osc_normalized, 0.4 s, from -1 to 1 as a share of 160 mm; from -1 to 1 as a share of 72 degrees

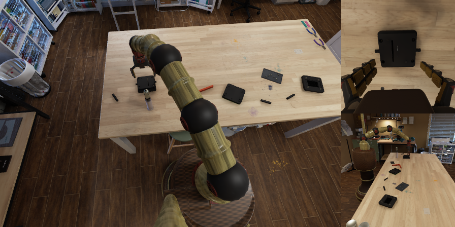R 762 309 67, -1 -1 -100, -9 100 -1, 129. Base. Camera 42 191 957, 41 -4 -91, -9 -100 0

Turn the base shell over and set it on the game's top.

[0.001, 0.001, -0.010, 0.000, 0.000, 0.000, -0.95, 0.000, 0.000, 0.000]
